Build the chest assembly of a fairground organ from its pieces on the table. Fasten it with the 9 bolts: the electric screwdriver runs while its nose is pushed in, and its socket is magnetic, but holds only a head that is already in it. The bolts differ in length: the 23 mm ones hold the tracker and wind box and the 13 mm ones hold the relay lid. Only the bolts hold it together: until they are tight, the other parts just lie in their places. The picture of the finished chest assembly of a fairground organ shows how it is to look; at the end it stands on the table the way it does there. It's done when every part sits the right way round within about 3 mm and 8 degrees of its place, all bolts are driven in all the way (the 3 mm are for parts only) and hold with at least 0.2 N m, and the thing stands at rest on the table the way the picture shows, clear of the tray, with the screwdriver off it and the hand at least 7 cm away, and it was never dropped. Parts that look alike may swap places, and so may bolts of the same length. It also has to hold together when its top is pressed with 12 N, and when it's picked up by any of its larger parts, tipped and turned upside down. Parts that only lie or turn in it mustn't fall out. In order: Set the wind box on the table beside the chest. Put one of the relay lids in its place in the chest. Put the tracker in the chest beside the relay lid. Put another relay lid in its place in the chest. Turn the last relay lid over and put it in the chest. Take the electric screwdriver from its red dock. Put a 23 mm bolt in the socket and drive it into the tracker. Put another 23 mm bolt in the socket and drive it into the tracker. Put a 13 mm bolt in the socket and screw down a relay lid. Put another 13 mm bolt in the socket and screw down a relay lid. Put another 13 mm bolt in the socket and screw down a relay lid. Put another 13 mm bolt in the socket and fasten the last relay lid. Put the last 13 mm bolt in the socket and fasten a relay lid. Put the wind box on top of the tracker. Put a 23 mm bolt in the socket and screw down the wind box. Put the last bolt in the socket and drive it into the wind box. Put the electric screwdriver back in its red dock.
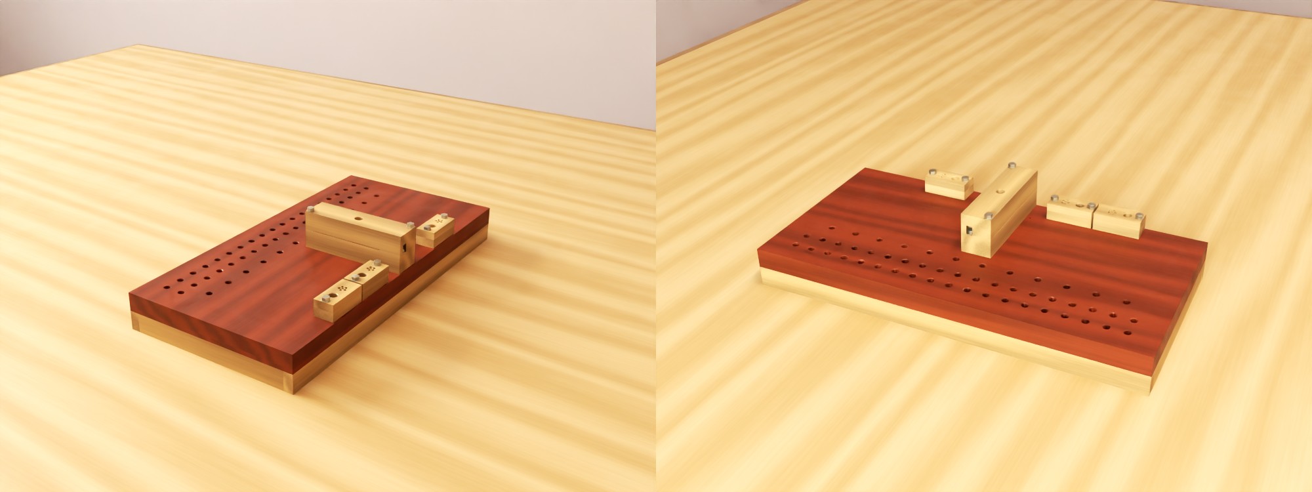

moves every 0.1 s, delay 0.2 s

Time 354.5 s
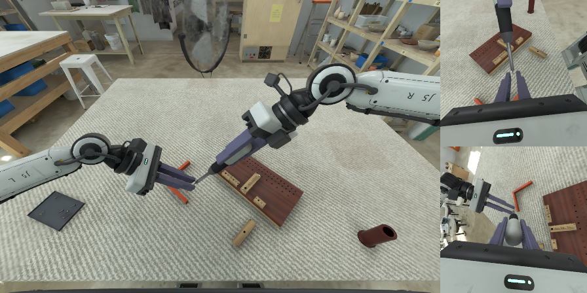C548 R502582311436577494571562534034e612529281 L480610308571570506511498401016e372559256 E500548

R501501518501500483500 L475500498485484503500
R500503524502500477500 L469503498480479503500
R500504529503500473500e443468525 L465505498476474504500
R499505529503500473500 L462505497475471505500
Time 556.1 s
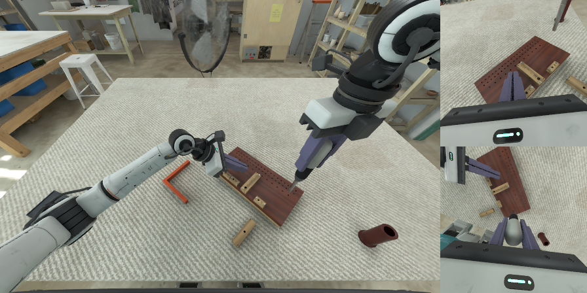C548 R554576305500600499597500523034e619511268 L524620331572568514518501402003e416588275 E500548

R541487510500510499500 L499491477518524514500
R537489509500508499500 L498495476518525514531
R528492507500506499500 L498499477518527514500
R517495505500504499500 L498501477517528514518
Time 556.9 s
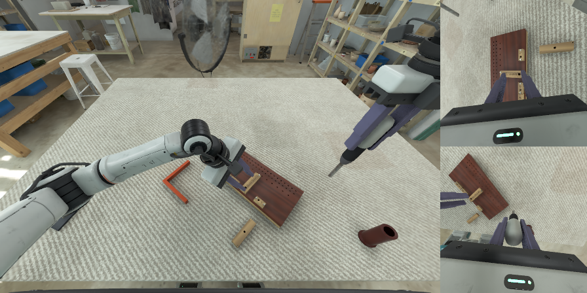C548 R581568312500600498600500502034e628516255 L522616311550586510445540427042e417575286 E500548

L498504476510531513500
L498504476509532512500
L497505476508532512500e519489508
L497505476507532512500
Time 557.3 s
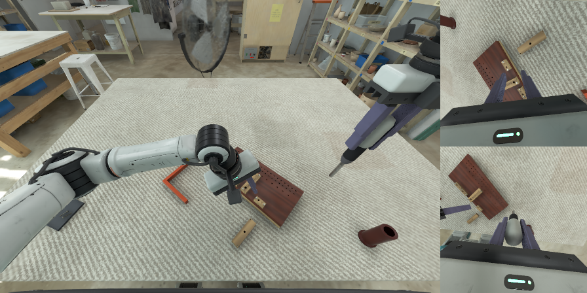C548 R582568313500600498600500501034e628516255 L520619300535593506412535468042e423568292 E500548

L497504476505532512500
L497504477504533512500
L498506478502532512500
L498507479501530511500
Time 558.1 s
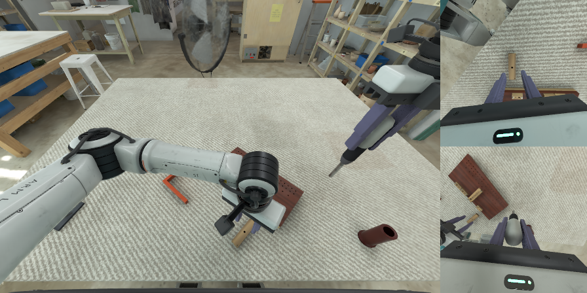C548 R581568313500600498600500501034e628516255 L516624282505600500419504559042e441559297 E500548

L500506498e500506498
L500502500500500500500
hold
L500500500
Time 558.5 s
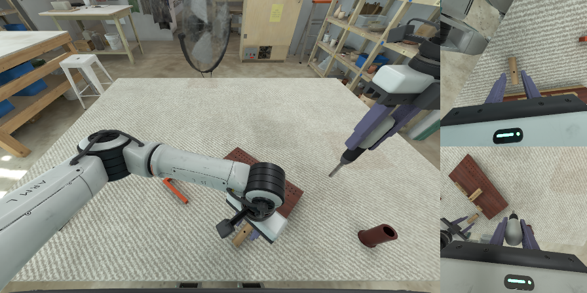C548 R581568313500600498600500501034e628516255 L516628280501600499426501567042e444560297 E500548

hold
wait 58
L500500500500500500503
L500503500
L500507500500500500494
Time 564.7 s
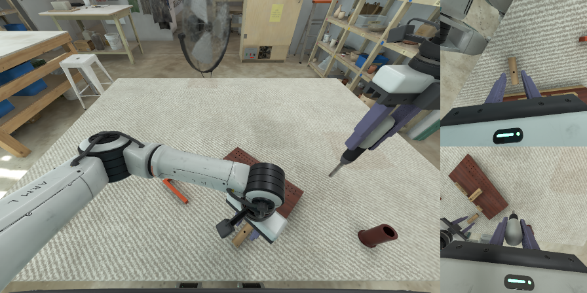C548 R581568313500600498600500501034e628516255 L516628280501600499426501567042e444560297 E500548

L500512499
L499516499500501500491
L500516499
L500515500
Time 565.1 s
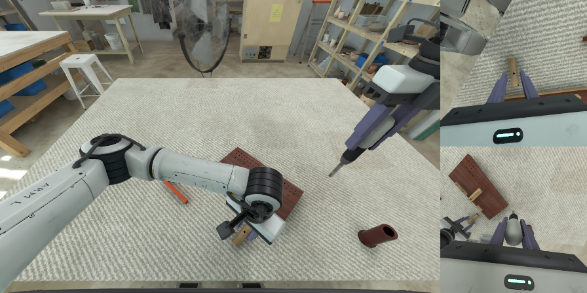C548 R581568313500600498600500501034e628516255 L516632280501600499426501567034e444562296 E500548

L500512500
L499508500
hold
L500501500
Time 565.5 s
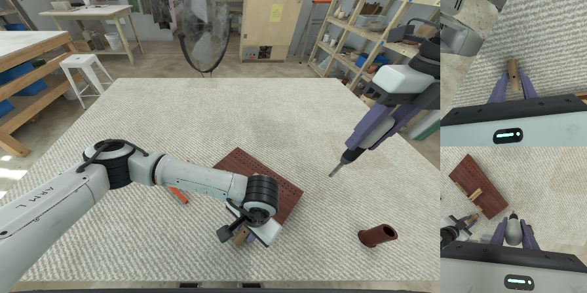C548 R581568313500600498600500501034e628516255 L516638280501600499426501568034e444564295 E500548

L500500500500500500480
hold
hold
hold
hold
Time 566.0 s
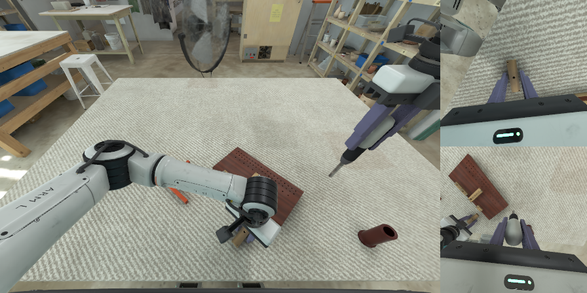C548 R581568313500600498600500501034e628516255 L516639280501600499426501568034e444565295 E500548

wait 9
L500499500
L500497500
L500494500
L500489500
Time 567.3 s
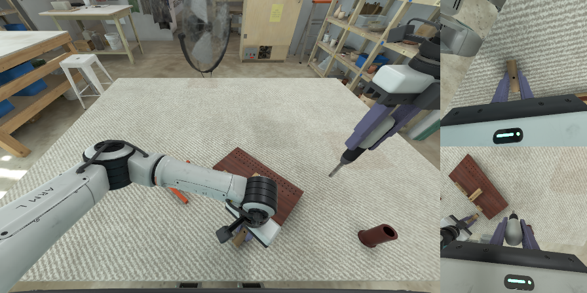C548 R581568313500600498600500501034e628516255 L516639280501600499426501568023e444565295 E500548

L500484501
L501480503
L501478506
L502477511e500491503
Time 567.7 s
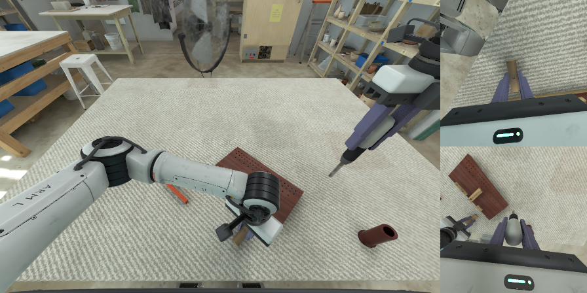C548 R581568313500600498600500501034e628516255 L516634280501600500426501568023e444562296 E500548

L504476518
L506478525
L508481531
L509485536500499500500
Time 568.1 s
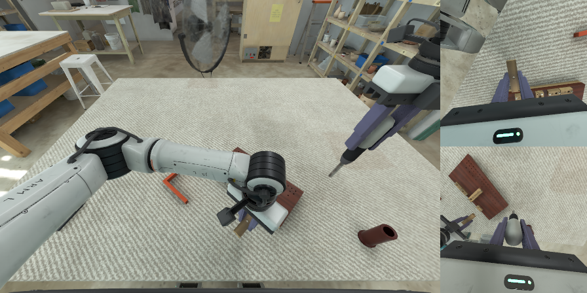C548 R581568313500600498600500501034e628516255 L517624285501600499426501568023e444558298 E500548

L509489538
L509493539
L508498538
L506502534
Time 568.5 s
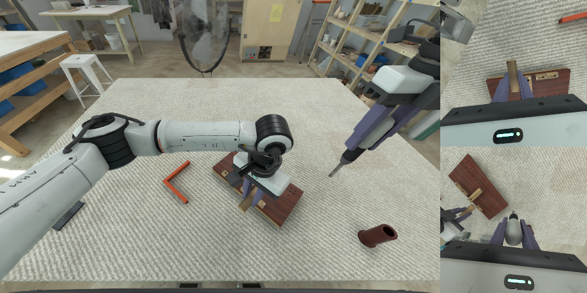C548 R581568313500600498600500501034e628516255 L520617300500600498426501567023e447552299 E500548

L505505529
L505509521
L504513514
L502514507
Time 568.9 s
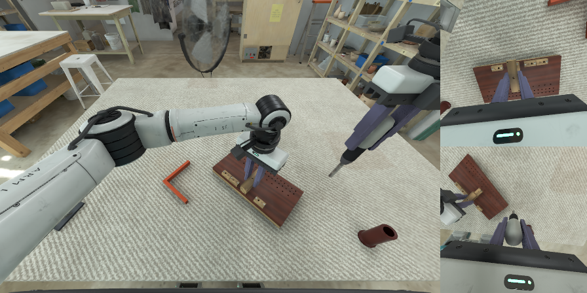C548 R581568313500600498600500501034e628516255 L523617315501600498426502567023e452549299 E500548

L501512502
L500508500
L500505500
hold
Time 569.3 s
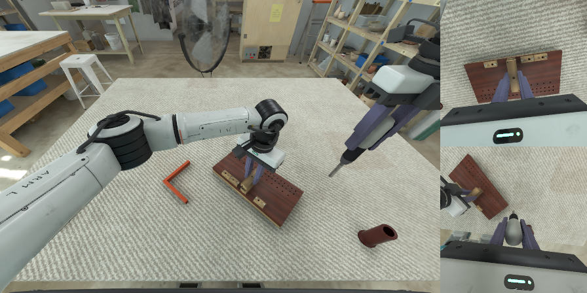C548 R581568313500600498600500501034e628516255 L524623319501600499426501567023e454551298 E500548

hold
hold
hold
hold
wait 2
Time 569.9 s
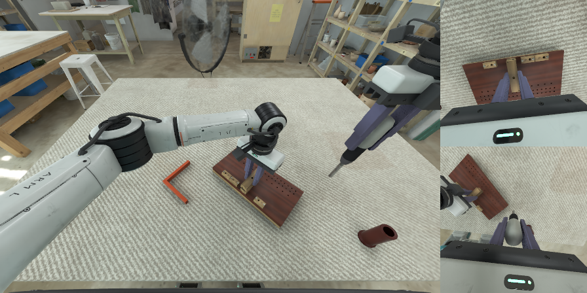C548 R581568313500600498600500501034e628516255 L524624319501600499426501567023e454552298 E500548

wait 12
L500501500
L501503499
L501504499
L500504500
L500504500
L500504500
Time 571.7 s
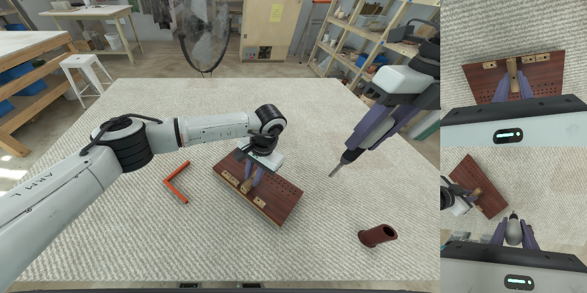C548 R581568313500600498600500501034e628516255 L525625319501600499426501567023e455553298 E500548

L500503500
L500502500
hold
hold
hold
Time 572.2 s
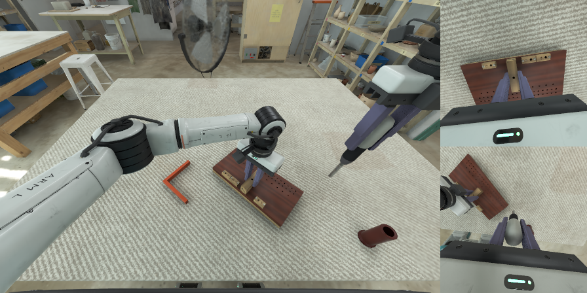C547 R581568313500600498600500501034e628516255 L525627319501600500426501567023e455553298 E500548

hold
L500502500500500500514
L500502500500500500510
hold
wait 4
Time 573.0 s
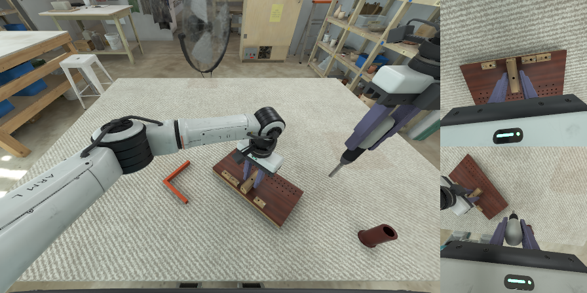C548 R581568313500600498600500501034e628516255 L525627319501600500426501567033e455553297 E500548

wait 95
L500499499
L500497499
L500493500
L500488499
L498484499e498496501
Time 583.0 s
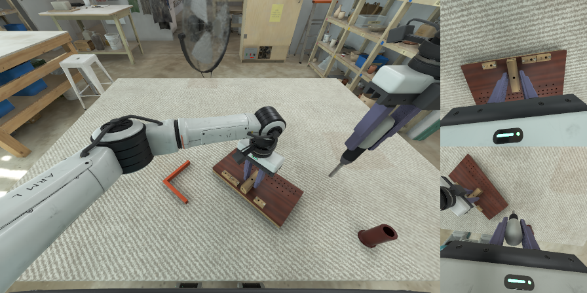C548 R581568313500600498600500501034e628516255 L525626319501600500426501567033e455553298 E500548

L495481499500498500500
L490482498500495500500
L480485497500491500500
L470488496499488500500
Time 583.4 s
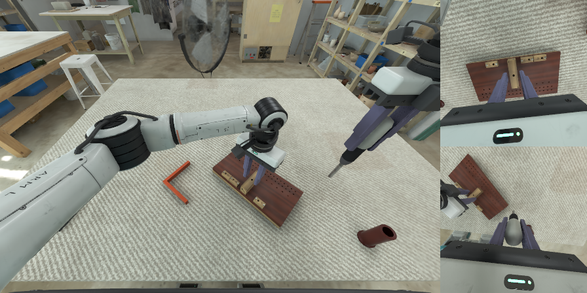C548 R581569313500600498600500501034e628516255 L523620318501600500424501565033e453552298 E500548

L462493495499484500500
L456498493500481501500
L454501492500480501500
L454503492499480500500
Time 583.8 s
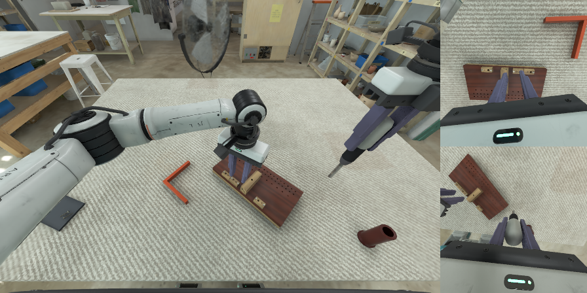C548 R581569313500600498600500501034e628516255 L509615316502600500412501548033e440550300 E500548

L454504493499480500500
L453503493499480500496
L454503494499481501500
L454504494499481501493e460506483
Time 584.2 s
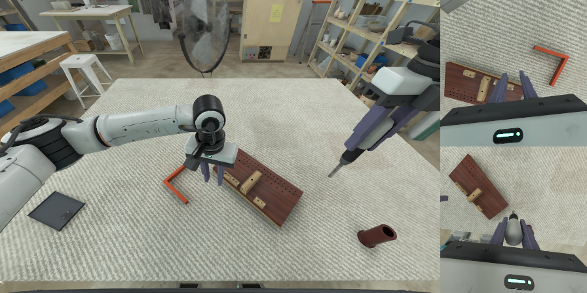C548 R581569313500600498600500501034e628516255 L490616312502600501402502519033e420552297 E500548

L454505493499480500500
L454505492499480500500
L455503493500480501500
L455504493500480501500
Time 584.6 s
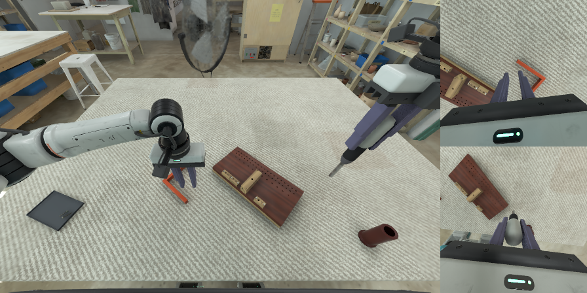C548 R581568312500600498600500501034e628516255 L470617309502600500401502489026e401554289 E500548

L454505493499481500500
L454505493499481500500
L454504493500480501500
L455503493500480501500
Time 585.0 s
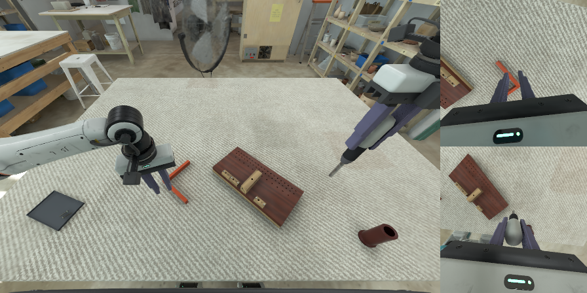C548 R581568313500600498600500501034e628516255 L450619305502600501408502460026e384553276 E500548

L455504494500480500500
L455504495500481500500
L453505494499481500500
L452505493499480500500
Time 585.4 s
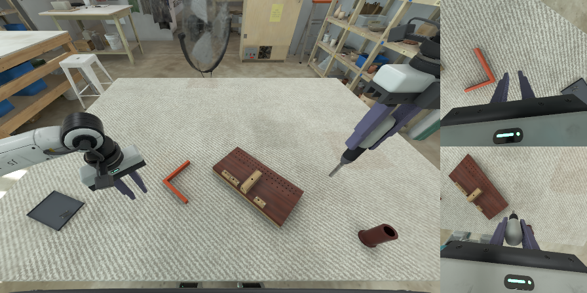C548 R581568313500600498600500501034e628516255 L431621303501600501425502434026e372549260 E500548

L452504492500480501500
L453503492500480501500
L453503492500480500500
L453504493500481500500
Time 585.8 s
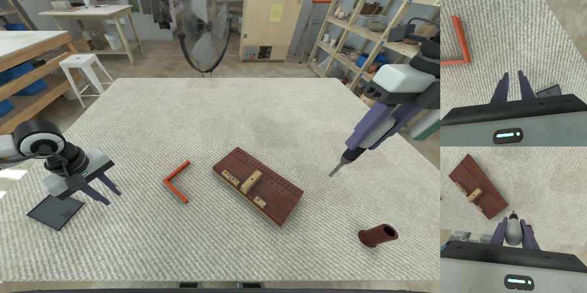C548 R581568313500600498600500501034e628516255 L410622299500600501448501415026e364544244 E500548

L454504493500481500500
L454503493500480501500
L454504493500480501500
L455505494500481500500
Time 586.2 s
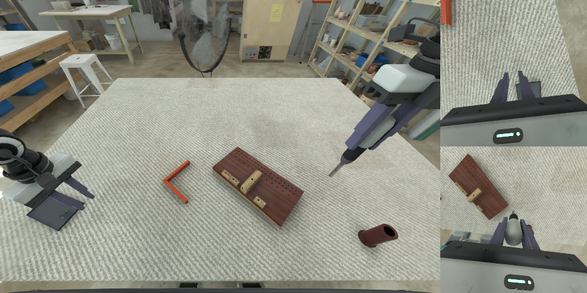C548 R581568313500600498600500501034e628516255 L390624297501600501476501403026e362538231 E500548

L458506493500482500500
L463508494500484501500
L472511496500488501500
L482513497500493500500
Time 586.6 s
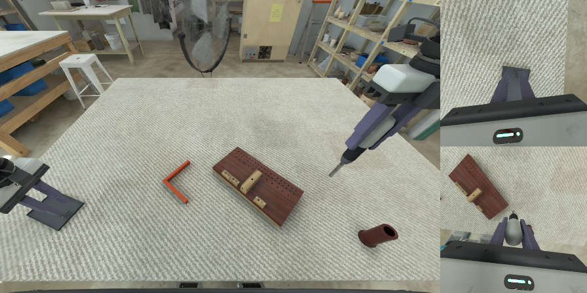C548 R581568313500600498600500501034e628516255 L372626294500600501504501400026e361534224 E500548

L492511498500497500500
L498508499
hold
hold
